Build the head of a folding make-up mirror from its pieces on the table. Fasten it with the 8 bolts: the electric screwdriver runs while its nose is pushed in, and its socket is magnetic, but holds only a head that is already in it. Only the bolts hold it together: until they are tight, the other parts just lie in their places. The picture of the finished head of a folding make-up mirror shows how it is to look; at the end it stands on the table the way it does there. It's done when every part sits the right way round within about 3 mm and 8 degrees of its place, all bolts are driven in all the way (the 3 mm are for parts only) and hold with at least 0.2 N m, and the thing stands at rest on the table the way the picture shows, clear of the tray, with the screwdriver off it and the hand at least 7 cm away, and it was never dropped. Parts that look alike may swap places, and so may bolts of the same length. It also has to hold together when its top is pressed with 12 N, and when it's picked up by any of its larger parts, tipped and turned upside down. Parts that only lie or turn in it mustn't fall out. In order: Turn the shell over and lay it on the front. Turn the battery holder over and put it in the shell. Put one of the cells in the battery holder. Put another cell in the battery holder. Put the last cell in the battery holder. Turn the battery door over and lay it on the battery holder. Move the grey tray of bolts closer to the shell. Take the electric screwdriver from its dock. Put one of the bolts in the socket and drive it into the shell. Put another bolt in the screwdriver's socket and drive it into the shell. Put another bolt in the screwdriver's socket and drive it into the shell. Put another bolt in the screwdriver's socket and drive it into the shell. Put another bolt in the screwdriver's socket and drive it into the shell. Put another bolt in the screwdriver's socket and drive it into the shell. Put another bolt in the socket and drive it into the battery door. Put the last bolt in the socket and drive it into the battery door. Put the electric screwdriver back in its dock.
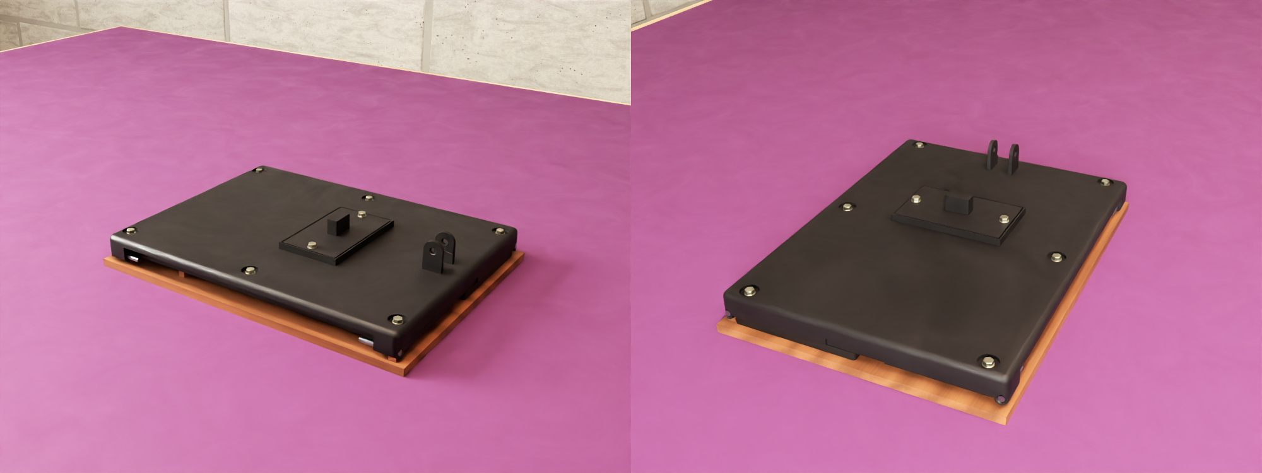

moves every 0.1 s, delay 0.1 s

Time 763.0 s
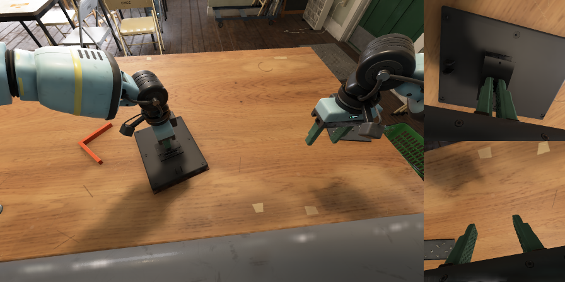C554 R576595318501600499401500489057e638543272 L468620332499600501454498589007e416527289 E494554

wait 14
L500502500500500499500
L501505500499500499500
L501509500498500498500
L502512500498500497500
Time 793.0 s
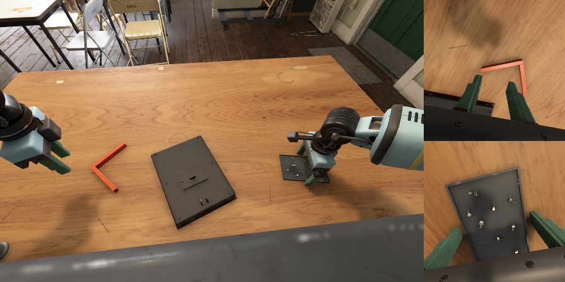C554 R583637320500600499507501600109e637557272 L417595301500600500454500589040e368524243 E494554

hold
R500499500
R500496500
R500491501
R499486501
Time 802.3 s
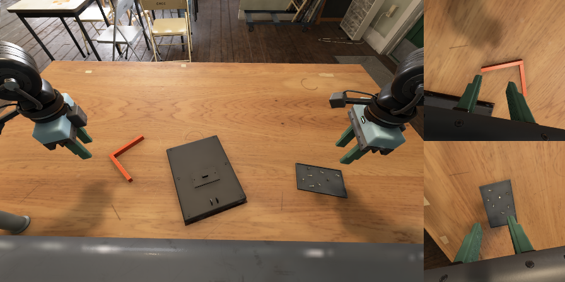C554 R588595307500600499522501598040e643543253 L428594313500600500468500595040e371524262 E502554

hold
hold
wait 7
L496500497
L490500494500500500508
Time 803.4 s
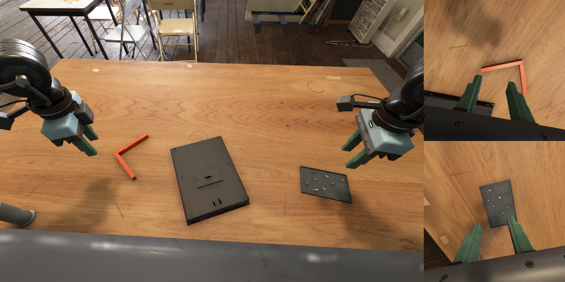C554 R589595306500600499523501597040e643543251 L429594313500600500469500595040e371525263 E503554

L481499489
L474497485500499500500
L467494481500498500500
L462490478500497500500
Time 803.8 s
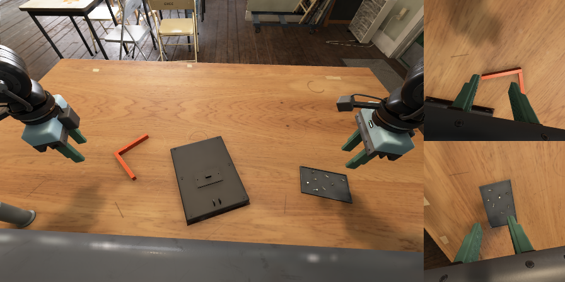C554 R589595306500600499523501597040e643543251 L419593308500600500468500595048e364530250 E503554

L461486477500495500500
L461483477500494501500
L462483477499495501500
L463484477499495500500
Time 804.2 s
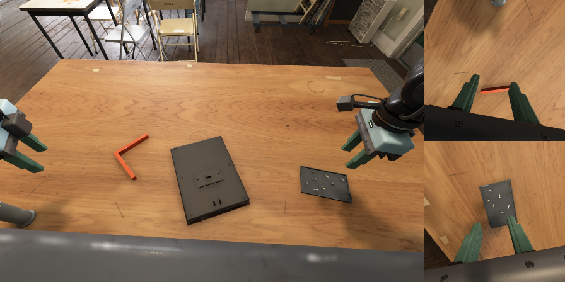C554 R589595306500600499523501597040e643544251 L404588299500600501462499592048e360537235 E503554

L464487478499495500500
L465490480499496501500e500514470
L467495482500497501500e501509472
L469500484
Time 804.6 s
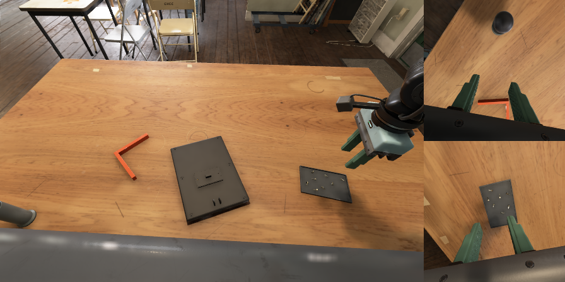C554 R589596307500600499523501597040e643544252 L387583289500600501455500589048e359548218 E503554

L473504484
L478502489e502503483
L485503492
L491502494e500497492
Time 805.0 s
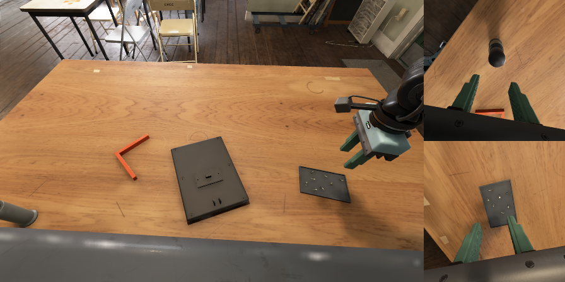C554 R589596306500600499523501597040e643544252 L376584282500600500454500589048e360550209 E503554

Re501501500 L495501497
Le500500500
Re500495499
Le500502502
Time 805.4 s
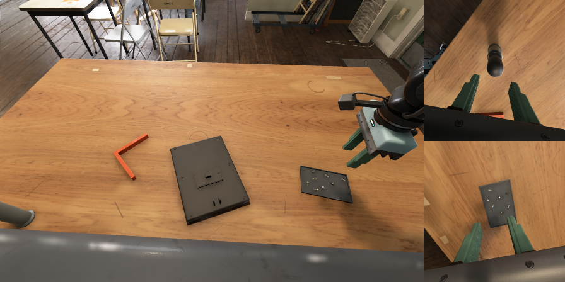C554 R589594305500600499523501597040e643542251 L374583280500600500454500589048e360547207 E503554

Re500498500
hold
hold
hold
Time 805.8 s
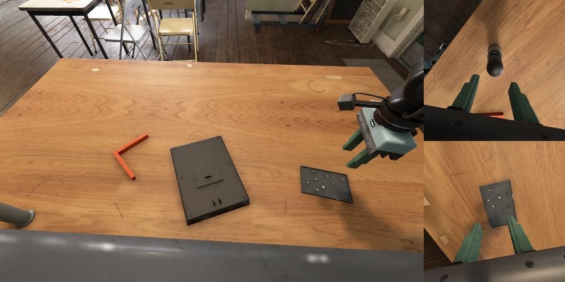C554 R589594306500600499523501597040e643542251 L374583281500600500454500589048e360547207 E503554

hold
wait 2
L499501500
L498502498
L496506497500500500496
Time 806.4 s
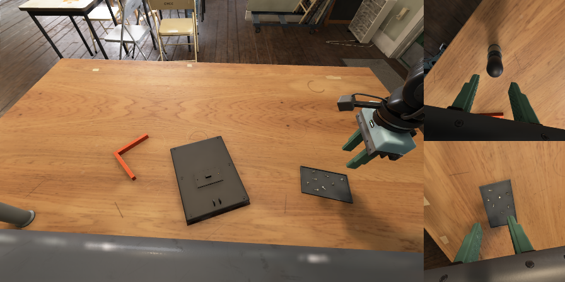C554 R589594306500600499523501597040e643542251 L373583280500600500454500589048e360547206 E503554

L494511496
L493517495
L494522495
L496525497
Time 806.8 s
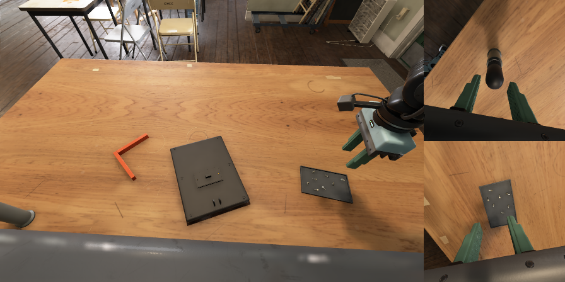C554 R589594306500600499523501597040e643542251 L371591278500600500454500589044e361548203 E503554

L499527499e501503496
Re500500500 L500526500500500500503
L501523500e500502500
Re500497499 L500518501500500500495
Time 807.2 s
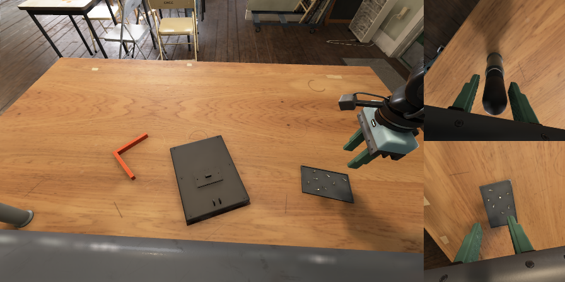C554 R589592305500600500523500597040e643542251 L370600278500600500454500589047e361546201 E503554

L500513500e500503501
Re499496499 L500506501
Le501505499
hold
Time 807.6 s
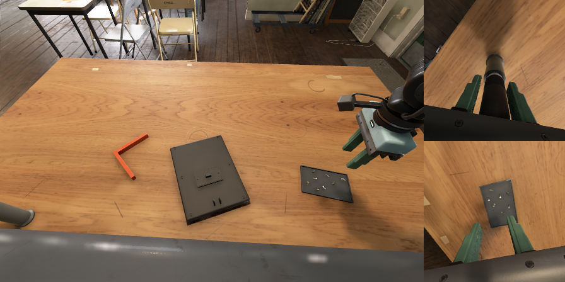C554 R589594306500600500523500597040e643543251 L370606279500600500454500589042e361549202 E503554

hold
hold
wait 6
L500501500
L500503500
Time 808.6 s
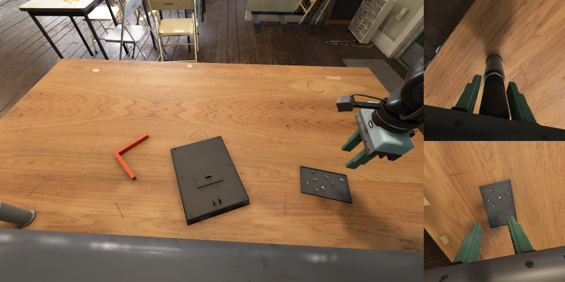C554 R589595306500600499523501597040e643543251 L370606278500600500454500589042e361549202 E503554

L500504500
L500504500
L500504500
L500504499
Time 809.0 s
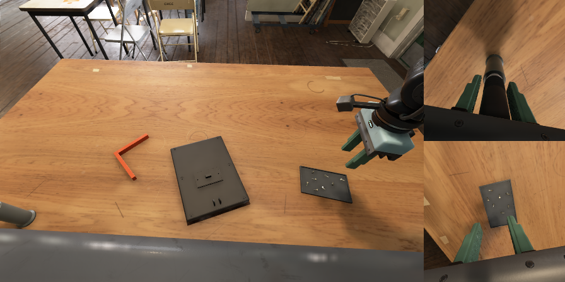C554 R589595306500600499523501597040e643543251 L370608278500600500454500589042e361549202 E503554

L500503499
L500500500
L500500500
hold
hold
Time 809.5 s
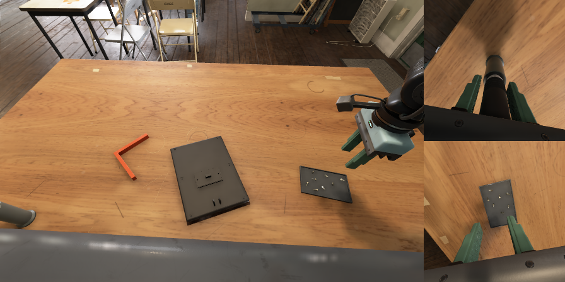C554 R589595306500600499523501597040e643543251 L371608278500600500454500589042e361549202 E503554

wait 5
L500500500500499500460
L500500500500499500460
L500500500500500500460
L501500499
hold
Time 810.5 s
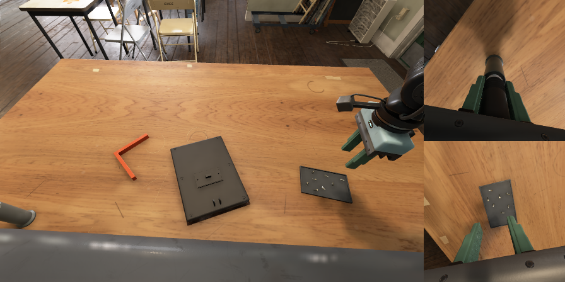C554 R589595306500600499523501597040e643543251 L370608278500600500454500589031e361549202 E503554

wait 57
R501502499500501500500
R502507498500504500500 L501497499
R503514497500509500470 L501493499
R506524495500515500500 L501486499
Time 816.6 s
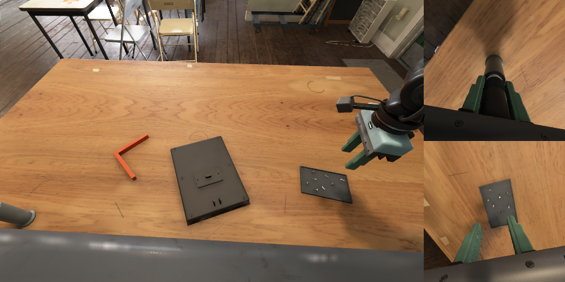C554 R589596305500600499525501597040e643544251 L371608278500600500454500589031e361549202 E503554

R508534492500519500500 L500480499
R508542491500522500500 L500474500
R507544492500522500500 L500471500
R507541494500517500500 L500468501e499502504
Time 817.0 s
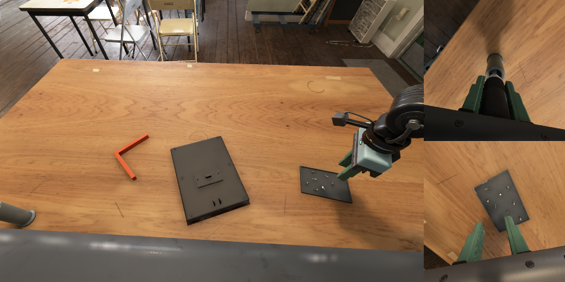C554 R592613302500600499554501584019e645550246 L371598278500600500454500589031e361548202 E503554

R505536497501511500500e500508498 L501466501
R502530499501505500500 L503465501
R500524501 L507466502500501500500e497488508
R500520499 L515473504500502500500e497484510
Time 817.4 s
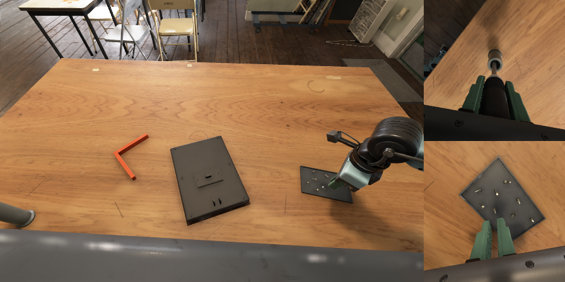C554 R594628301500600499566501575010e644553247 L372583278500600500454500589031e360546205 E503554

R500513500500500500500e499506501 L525480507500503500500
R500509500 L536487510500504500500e496492523
L544491512500505500500
L548493514500505500500
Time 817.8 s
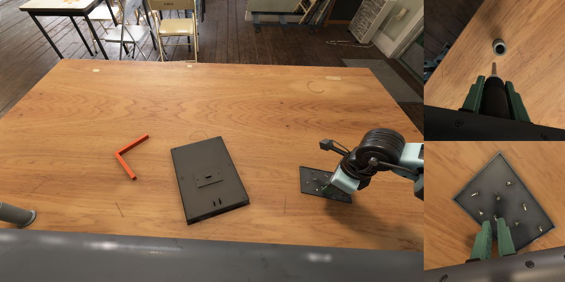C554 R594634302500600499566501575010e643555248 L384576282500600500459500591031e359543215 E503554

L549497513499505499500
L549496514500505499500e502493542
L549497513500505500500
L550497513500505500500
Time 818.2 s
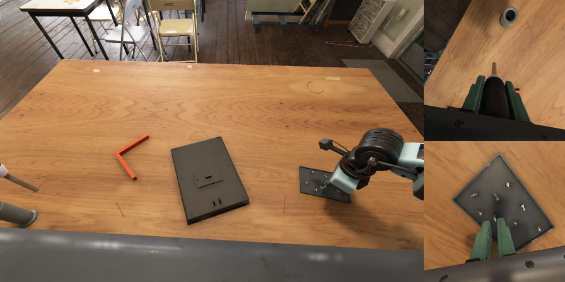C554 R594633301500600499566501575010e644555247 L406574288500600499466500594031e359537233 E503554

L550497513500506499500
L549498513500506499500
L549497513501505499500e520485548
L548496512500505500500
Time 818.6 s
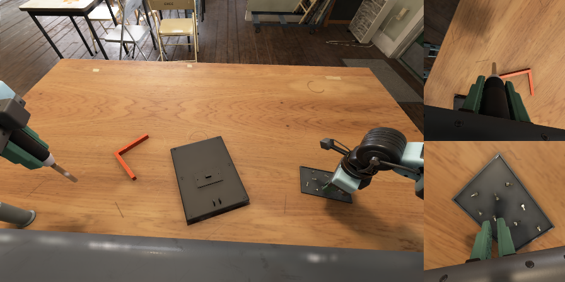C554 R594633301500600499566501575010e643554247 L428573294500600500474500597031e366532255 E503554

L548496513500505500500
L549497514500505499500e532488545
L550495514500506499500
L549495514500506500500
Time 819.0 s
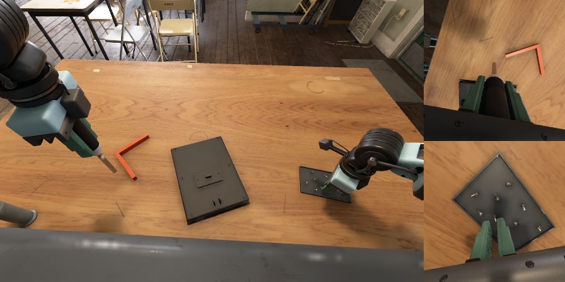C554 R594634302500600499566501575010e643555248 L450573300500600499482501598031e380527276 E503554

L549497514501505500500e540490536
L548497514501505499500
L548496513500506499500
L548495512500506500500
